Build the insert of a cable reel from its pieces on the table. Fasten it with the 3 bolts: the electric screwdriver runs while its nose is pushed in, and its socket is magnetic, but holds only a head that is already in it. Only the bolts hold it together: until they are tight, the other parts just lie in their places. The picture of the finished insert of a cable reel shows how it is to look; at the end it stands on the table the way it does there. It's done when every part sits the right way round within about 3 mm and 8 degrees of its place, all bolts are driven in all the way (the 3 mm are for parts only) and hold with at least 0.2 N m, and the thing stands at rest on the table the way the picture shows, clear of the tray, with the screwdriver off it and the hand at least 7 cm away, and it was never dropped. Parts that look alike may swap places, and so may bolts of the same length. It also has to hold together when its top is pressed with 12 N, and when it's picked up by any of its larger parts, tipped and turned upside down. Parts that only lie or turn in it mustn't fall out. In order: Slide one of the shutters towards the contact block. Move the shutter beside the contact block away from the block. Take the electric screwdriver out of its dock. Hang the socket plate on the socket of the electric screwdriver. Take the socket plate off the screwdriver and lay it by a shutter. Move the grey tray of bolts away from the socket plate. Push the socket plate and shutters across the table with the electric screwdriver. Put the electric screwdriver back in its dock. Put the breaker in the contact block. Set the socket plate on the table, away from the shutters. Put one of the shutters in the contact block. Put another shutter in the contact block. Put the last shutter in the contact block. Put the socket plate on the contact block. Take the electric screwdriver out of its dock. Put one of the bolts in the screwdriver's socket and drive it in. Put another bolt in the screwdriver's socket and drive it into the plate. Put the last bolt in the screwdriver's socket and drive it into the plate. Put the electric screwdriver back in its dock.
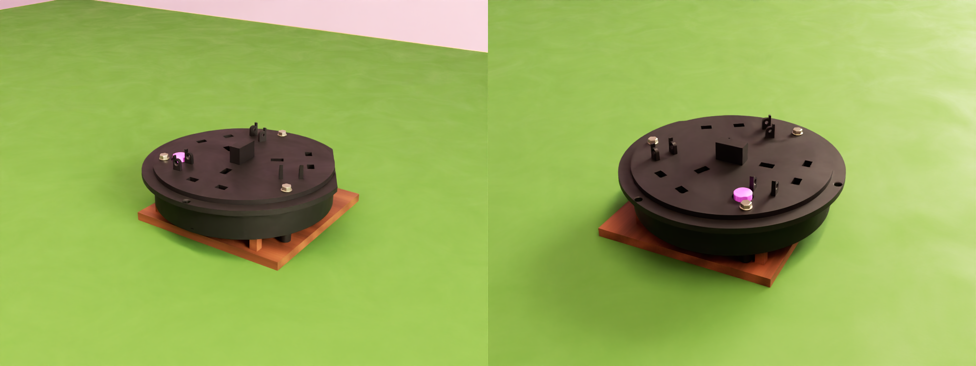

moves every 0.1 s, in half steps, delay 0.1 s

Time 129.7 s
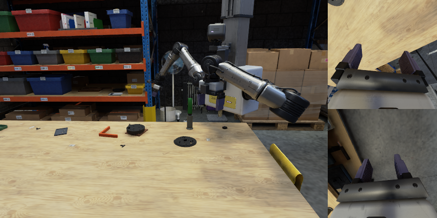C518 R476625727467594507520500598056e534519692 L547574467500600500557500418094e611564432

R500506500 L500506500
R500520500e500520500 L500520500e500520500
R500538500e501538498 L500538500e500540500
R501550498e501552498 L500550500e500552500
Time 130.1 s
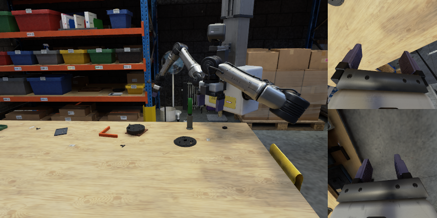C518 R475628727467594507520500598056e534524692 L547577467500600500557500418094e611569432

R500552500e502554499 L500552500e500554500
R500554500e501556498 L500554500e500556500
R500548500e501550496 L500546500e500548500
R500534500e502538494 L500534500
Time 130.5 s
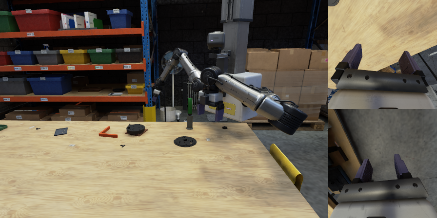C518 R476639727467594507520500598056e534535692 L547589467500600500557500418094e611580432

hold
R500502500
hold
L500504500
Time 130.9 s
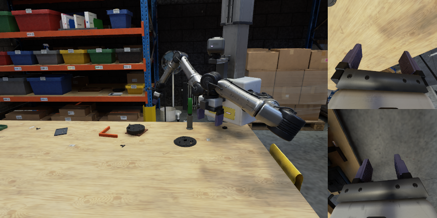C518 R476642727467594507520500598056e534537692 L547591467500600500557500418094e611582432

hold
hold
hold
hold
hold
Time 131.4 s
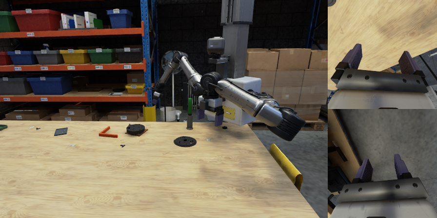C518 R476642727467594507520500598056e534537692 L547592467500600500557500418094e611582432

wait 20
R500494500500500500460
R502486501
R502472501
R502456501
R500446500
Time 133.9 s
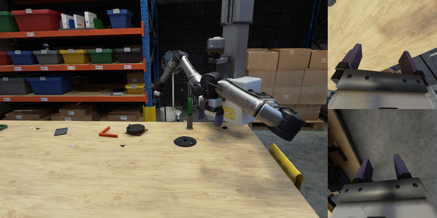C518 R476638727467594507520500598046e536533690 L547592467500600500557500418094e611582432

R500442500
R500450500
R500462500
R500478500
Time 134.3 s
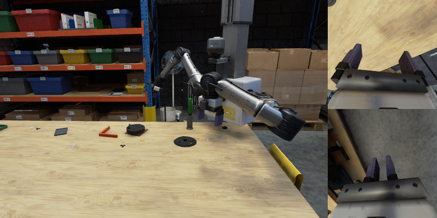C518 R476627727467594507520500598016e539528686 L547592467500600500557500418094e611582432

hold
hold
hold
hold
hold
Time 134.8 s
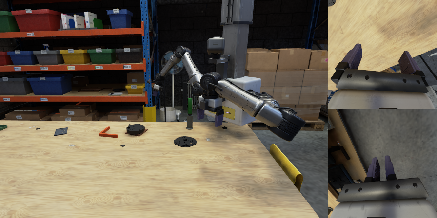C518 R476625727467594507520500598016e539527685 L547592467500600500557500418094e611582432

R499502498
R495504495498504501500
R489508489493508504500
R480514480486514507500
R473518470481518509500
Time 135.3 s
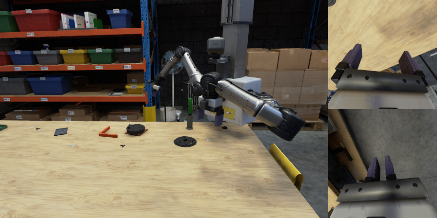C518 R474626724465593504526506596016e539528686 L547592467500600500557500418094e611582432

R467522462475524510500
R461524454470530511500e498528522
R454524446464534511500
R449524435458538511500
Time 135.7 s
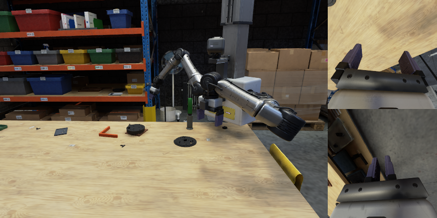C518 R465631715457590492544528585016e538534691 L547592467500600500557500418094e611582432

R443524427451542512500
R437520417446546508500e492546529
R436516408438548506500
R431508401433550503500
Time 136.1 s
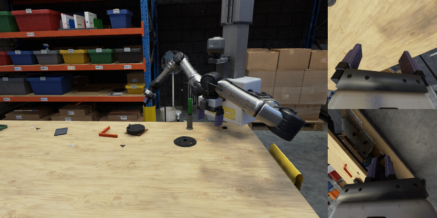C518 R452636697446580475564559549016e536543696 L547592467500600500557500418094e611582432

R429500396428550499500e483558524
R420494396424554496500
R409490405426564497500
R403492428435572497500
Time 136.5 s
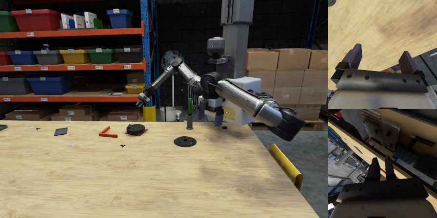C518 R435635676433563461572567484016e530555700 L547592467500600500557500418094e611582432

R407494446443574495500
R415496452444574491500e462572504
R426496453443574487500
R437494450442574486500
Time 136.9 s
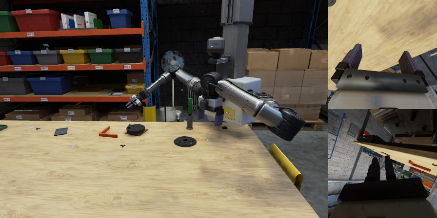C518 R417634665419554477550543425016e521570701 L547592467500600500557500418094e611582432

R449496445441570482500
R461496438441568480500
R476498436443566474500
R487498432445564473500
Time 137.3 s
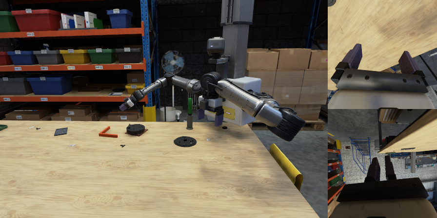C518 R408633652421560494506498400016e511583697 L547592467500600500557500418094e611582432

R499500435452560471500
R509502442459556466500
R519504451468552465500
R525504453474548464500e462526463
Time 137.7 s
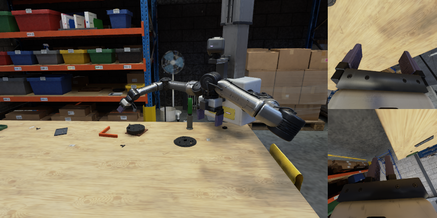C518 R409633639437577503461472412016e502593690 L547592467500600500557500418094e611582432

R531498453478542465500
R536494452483538464500
R538490452487534465500e467516462
R539482455490530468500
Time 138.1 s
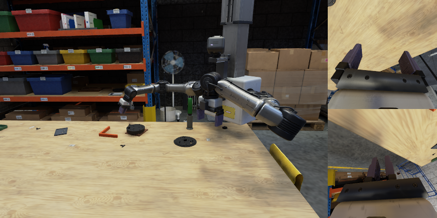C518 R417632629460591506431475432016e495597682 L547592467500600500557500418094e611582432

R538476458495524472500
R537476462497520472500
R534476466498518475500e475500470
R530478473499514479500 Le500502500
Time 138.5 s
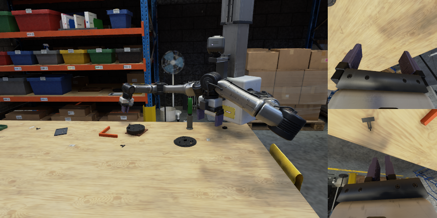C518 R425627620480598508417488445016e489598675 L547592467500600500557500418094e611582432

R527476478501512482500e483500477
R522480481502508484500
R519488484503506488500
R513486491502504492500
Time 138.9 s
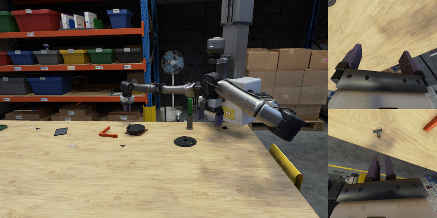C518 R429623616492599510413498451016e486598671 L547592467500600500557500418094e611582432

R507494496501502496500
R502498499
hold
hold
hold
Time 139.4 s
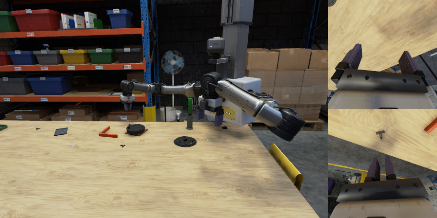C518 R430622616493599511413500452016e486598670 L547592467500600500557500418094e611582432

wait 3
R500508500
R499518502
R499534502
R500548500
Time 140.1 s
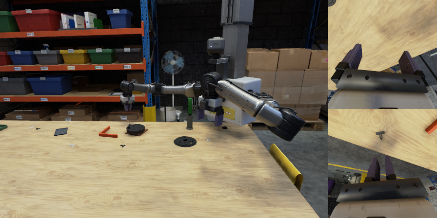C518 R430624616493599511413500452016e486599671 L547592467500600500557500418094e611582432

R498560499501500498500
R497564497
R499558498
R500544500
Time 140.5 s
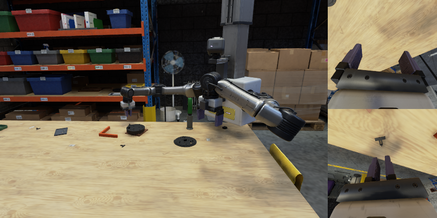C518 R430637616495599511413501452016e487602671 L547592467500600500557500418094e611582432

R499530502
R499518502
R500508500
hold
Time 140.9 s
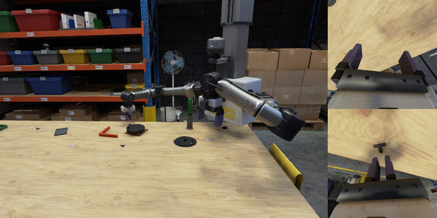C518 R430643616494599511413500452016e487603671 L547592467500600500557500418094e611582432

hold
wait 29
R500502500
R500506500
R502514501
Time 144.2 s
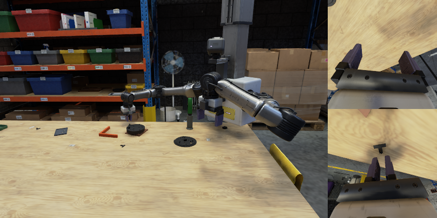C518 R430644616494599511413500452016e487603671 L547592467500600500557500418094e611582432

R502522499
R502526499
R502526501
R501522504
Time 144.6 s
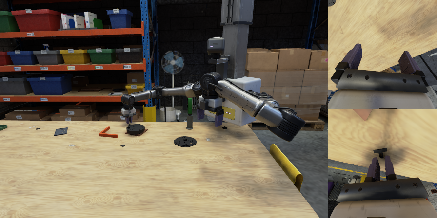C518 R430649616494599511413501451016e488605672 L547592467500600500557500418094e611582432

R501514504
R499506502
hold
hold
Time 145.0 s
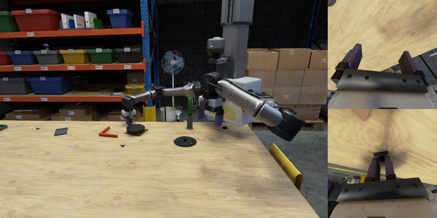C518 R430651616494599511413500452016e488605672 L547592467500600500557500418094e611582432

R501500498498500499497
R500500500498500499497
hold
R500500500
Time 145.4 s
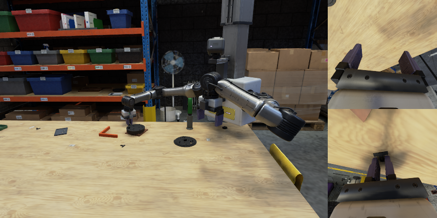C518 R430651616495599510413500452016e488605672 L547592467500600500557500418094e611582432

hold
R500500500500500500497
R500500500
R500500500500500500497
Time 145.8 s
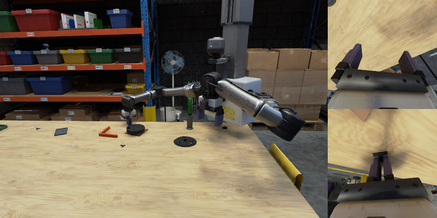C518 R430651616495599510412500452010e488605672 L547592467500600500557500418094e611582432

hold
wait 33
R500496500
R500492500
R496486499500498500500
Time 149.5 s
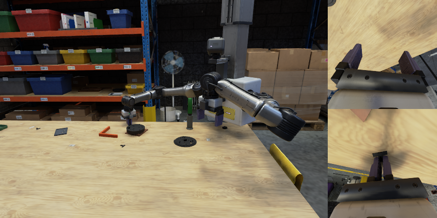C518 R430650616495599510413500452008e488605672 L547592467500600500557500418094e611582432

R488482499500492500500
R473480499500480500500
R457482499502468501500
R444488500502458501500
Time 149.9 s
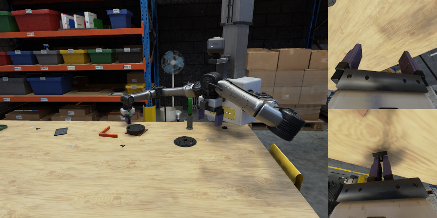C518 R427646616494599510418500443008e486605669 L547592467500600500557500418094e611582432

R434494499500450500500e478496465
R428498499500446500500
R426498499499444502500
R436498499499450502500
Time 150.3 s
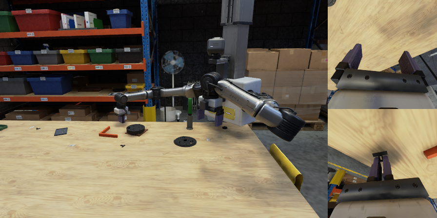C518 R412645616491599507444501417008e481605660 L547592467500600500557500418094e611583432

R451500499499462502500
R459500499500470500500
R462502502500472500500
R465500501499472502500
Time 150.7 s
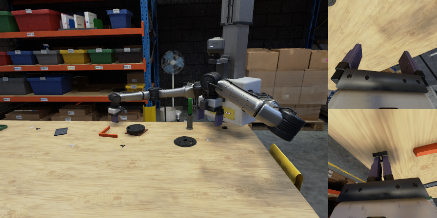C518 R402645616489599504469500405008e478604653 L547592467500600500557500418094e611583432

R465498499501472502500
R465498499502474501500
R465500499500474500500
R469502500500478500500
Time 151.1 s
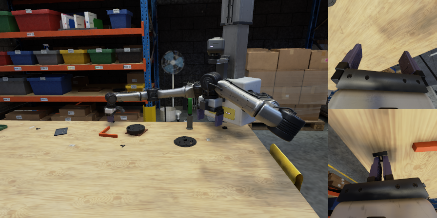C518 R394645616488599502489500401008e475603644 L547592467500600500557500418094e611583432

R477504500499482502500
R482506499499484502500
R481506501500486500500
R484508500502488501500
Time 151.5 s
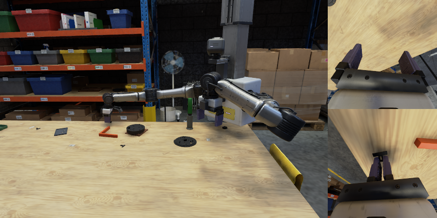C518 R389646616488599499503500400008e473602637 L547592467500600500557500418094e611583432

R488514499502492501500
R494514500500496500500
R499510502
R499506502
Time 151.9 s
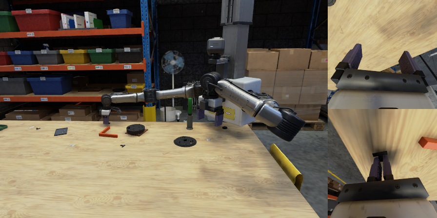C518 R387648616488599499508500400008e472602634 L547592467500600500557500418094e611583432

hold
hold
hold
hold
